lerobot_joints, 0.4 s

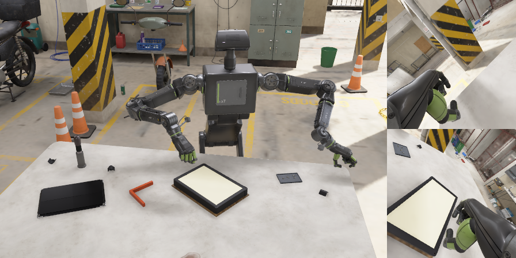R joints 37 69 -38 119 75 -62 1, 432 -257 154, 0 0 -100, 77 64 0, 17, tips 17 24 106, 17 70 108, 6 44 74, -10 40 66, -21 39 59. L joints 27 83 -60 108 15 -73 113, 397 559 50, 13 25 -96, -47 -84 -28, 20, tips 17 -23 106, 17 -71 108, 6 -43 74, -10 -40 66, -21 -39 60. Torso joints 400. Base. Camera 1951 -322 1147, -88 6 -47, 7 100 -1
{"right_j1.pos": 37.3, "right_j2.pos": 69.1, "right_j3.pos": -38.2, "right_j4.pos": 119.1, "right_j5.pos": 75.1, "right_j6.pos": -61.7, "right_j7.pos": 1.0, "right_grip.pos": 18, "right_thumb_x.pos": 16.6, "right_thumb_y.pos": 24.5, "right_thumb_z.pos": 106.4, "right_index_x.pos": 16.9, "right_index_y.pos": 69.9, "right_index_z.pos": 108.0, "right_middle_x.pos": 6.4, "right_middle_y.pos": 43.9, "right_middle_z.pos": 74.3, "right_ring_x.pos": -9.8, "right_ring_y.pos": 39.9, "right_ring_z.pos": 65.6, "right_little_x.pos": -21.2, "right_little_y.pos": 38.6, "right_little_z.pos": 59.0, "left_j1.pos": 26.8, "left_j2.pos": 83.1, "left_j3.pos": -59.6, "left_j4.pos": 108.2, "left_j5.pos": 15.0, "left_j6.pos": -72.6, "left_j7.pos": 112.7, "left_grip.pos": 21, "left_thumb_x.pos": 16.9, "left_thumb_y.pos": -22.7, "left_thumb_z.pos": 106.2, "left_index_x.pos": 16.7, "left_index_y.pos": -71.5, "left_index_z.pos": 107.8, "left_middle_x.pos": 6.2, "left_middle_y.pos": -43.4, "left_middle_z.pos": 74.1, "left_ring_x.pos": -10.4, "left_ring_y.pos": -40.0, "left_ring_z.pos": 65.7, "left_little_x.pos": -21.1, "left_little_y.pos": -38.8, "left_little_z.pos": 59.5, "t1.pos": 400.3, "forward.pos": 0.0, "left.pos": 0.0, "turn_left.pos": 0.0}

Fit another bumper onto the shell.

{"right_j1.pos": 37.5, "right_j2.pos": 69.0, "right_j3.pos": -38.2, "right_j4.pos": 118.9, "right_j5.pos": 75.3, "right_j6.pos": -61.8, "right_j7.pos": 0.9, "right_grip.pos": 18, "right_thumb_x.pos": 16.6, "right_thumb_y.pos": 24.4, "right_thumb_z.pos": 106.4, "right_index_x.pos": 16.9, "right_index_y.pos": 70.0, "right_index_z.pos": 108.0, "right_middle_x.pos": 6.4, "right_middle_y.pos": 43.9, "right_middle_z.pos": 74.5, "right_ring_x.pos": -9.9, "right_ring_y.pos": 39.9, "right_ring_z.pos": 65.7, "right_little_x.pos": -20.9, "right_little_y.pos": 38.6, "right_little_z.pos": 58.5, "left_j1.pos": 26.9, "left_j2.pos": 83.0, "left_j3.pos": -59.5, "left_j4.pos": 108.4, "left_j5.pos": 15.0, "left_j6.pos": -72.9, "left_j7.pos": 112.6, "left_grip.pos": 21, "left_thumb_x.pos": 16.9, "left_thumb_y.pos": -22.6, "left_thumb_z.pos": 106.3, "left_index_x.pos": 16.8, "left_index_y.pos": -71.3, "left_index_z.pos": 107.9, "left_middle_x.pos": 6.2, "left_middle_y.pos": -43.5, "left_middle_z.pos": 73.5, "left_ring_x.pos": -10.4, "left_ring_y.pos": -40.0, "left_ring_z.pos": 65.7, "left_little_x.pos": -20.8, "left_little_y.pos": -38.9, "left_little_z.pos": 59.1, "t1.pos": 400.3, "forward.pos": -0.1, "left.pos": -3.3, "turn_left.pos": -1.2}
